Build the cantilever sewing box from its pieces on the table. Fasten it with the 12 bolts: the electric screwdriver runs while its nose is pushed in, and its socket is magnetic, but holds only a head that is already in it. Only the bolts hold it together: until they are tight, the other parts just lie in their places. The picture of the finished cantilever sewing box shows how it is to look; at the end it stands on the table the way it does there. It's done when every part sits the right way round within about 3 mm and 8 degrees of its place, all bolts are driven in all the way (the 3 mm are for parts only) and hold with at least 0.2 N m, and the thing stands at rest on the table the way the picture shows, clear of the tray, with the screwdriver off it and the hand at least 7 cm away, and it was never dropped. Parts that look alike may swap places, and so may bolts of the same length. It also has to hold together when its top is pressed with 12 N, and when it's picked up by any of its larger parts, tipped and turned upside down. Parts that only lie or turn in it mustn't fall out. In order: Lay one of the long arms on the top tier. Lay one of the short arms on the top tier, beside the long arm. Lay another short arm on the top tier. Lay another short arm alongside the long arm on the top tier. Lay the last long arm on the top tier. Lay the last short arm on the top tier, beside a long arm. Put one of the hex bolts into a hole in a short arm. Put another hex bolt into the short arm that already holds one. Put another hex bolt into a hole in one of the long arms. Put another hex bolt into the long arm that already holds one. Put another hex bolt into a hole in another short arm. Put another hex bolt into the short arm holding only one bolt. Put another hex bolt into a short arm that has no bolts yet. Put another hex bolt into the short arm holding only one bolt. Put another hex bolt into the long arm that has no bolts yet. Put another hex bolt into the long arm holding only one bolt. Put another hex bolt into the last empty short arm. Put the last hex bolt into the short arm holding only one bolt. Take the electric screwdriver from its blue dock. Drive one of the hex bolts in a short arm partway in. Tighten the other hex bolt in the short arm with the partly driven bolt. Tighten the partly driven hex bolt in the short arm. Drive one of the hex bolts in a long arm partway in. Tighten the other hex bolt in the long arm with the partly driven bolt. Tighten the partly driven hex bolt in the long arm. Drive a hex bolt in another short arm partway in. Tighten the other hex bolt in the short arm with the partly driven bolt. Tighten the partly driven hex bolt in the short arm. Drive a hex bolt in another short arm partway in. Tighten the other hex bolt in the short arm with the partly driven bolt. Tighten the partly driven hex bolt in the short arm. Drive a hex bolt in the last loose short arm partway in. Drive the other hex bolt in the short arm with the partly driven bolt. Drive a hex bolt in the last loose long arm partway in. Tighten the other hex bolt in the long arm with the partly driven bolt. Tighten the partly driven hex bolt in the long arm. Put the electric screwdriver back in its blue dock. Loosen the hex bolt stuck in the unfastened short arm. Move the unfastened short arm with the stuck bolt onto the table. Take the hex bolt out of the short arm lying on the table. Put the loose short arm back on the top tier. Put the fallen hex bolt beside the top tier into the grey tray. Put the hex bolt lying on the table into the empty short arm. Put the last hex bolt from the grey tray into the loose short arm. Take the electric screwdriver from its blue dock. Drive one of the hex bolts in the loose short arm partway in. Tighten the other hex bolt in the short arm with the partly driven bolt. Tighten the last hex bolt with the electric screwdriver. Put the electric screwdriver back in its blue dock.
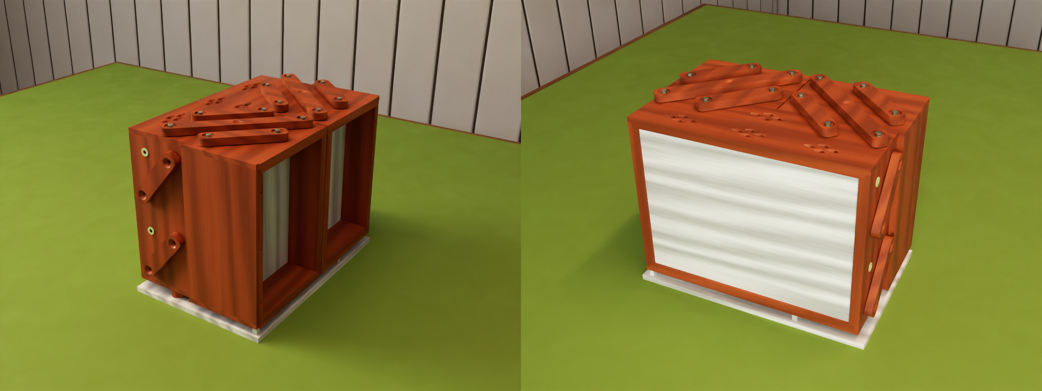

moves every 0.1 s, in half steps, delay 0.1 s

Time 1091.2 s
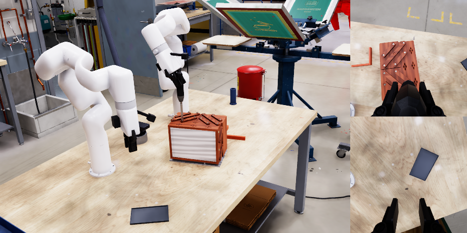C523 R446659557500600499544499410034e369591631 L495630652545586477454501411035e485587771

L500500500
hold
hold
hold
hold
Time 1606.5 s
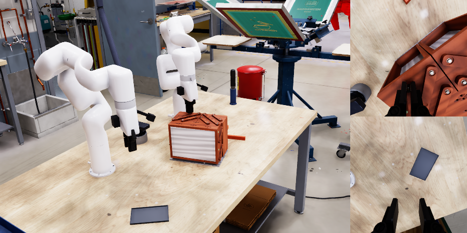C523 R446658557500600499544499410034e369591631 L504673676500600501548501412006e487588779

hold
hold
hold
hold
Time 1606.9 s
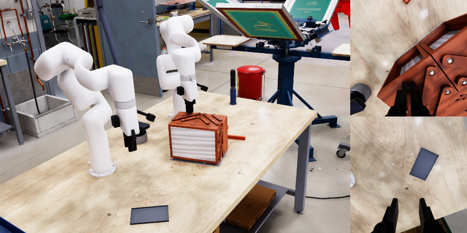C523 R446658557500600499544499410034e369591631 L504673676500600501548501412006e487588779

hold
hold
hold
hold
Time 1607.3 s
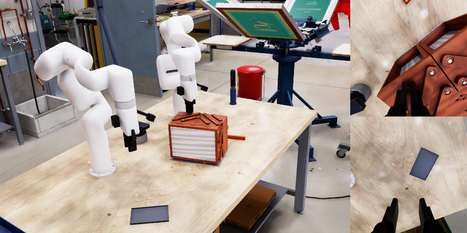C523 R446658557500600499544499410034e369591631 L504673676500600501548501412006e487588779

hold
L500500500500494500500
L500498500500484500500
L500500500500478500500
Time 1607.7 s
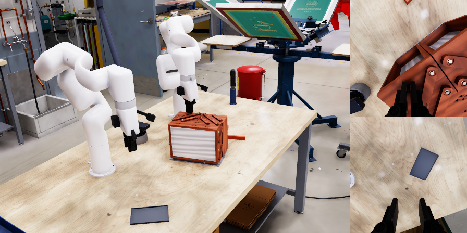C523 R446658557500600499544499410034e369591631 L504673676500600501550501413006e487588779

L500500500500476500500
L502500500500476500500
L502498500500474500500
L502498500500480500500
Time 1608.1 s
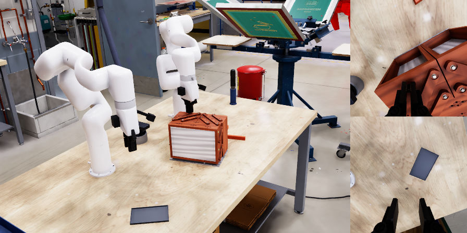C523 R446658557500600499544499410034e369591631 L505673676500600501563501423006e486588778

hold
hold
hold
hold
